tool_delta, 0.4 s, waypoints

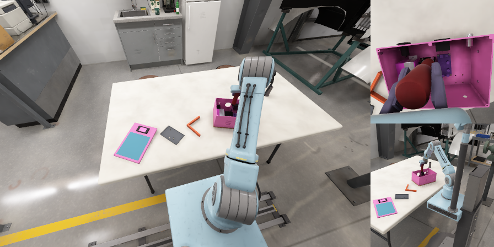R 366 600 741, 1 91 41, 100 0 -3, 34. Base. Camera 1568, 0 78 63, 100 0 0

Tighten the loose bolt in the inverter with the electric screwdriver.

R507481499500500500466 B500500500
